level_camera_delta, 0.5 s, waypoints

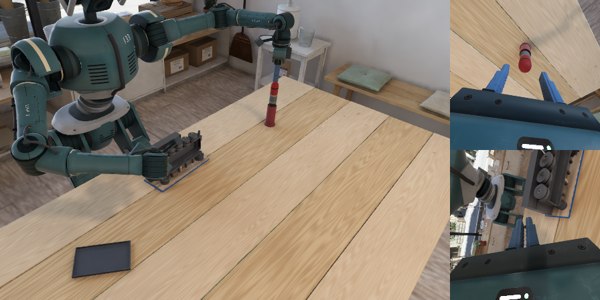R -204 679 865, -28 51 81, 77 62 -13, 6. L 230 619 1344, -1 100 -1, 15 1 99, 60. Base. Camera 850, 3 60 80, 100 -4 0

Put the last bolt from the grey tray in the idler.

R534489565551466433494 L500500500 B500501500
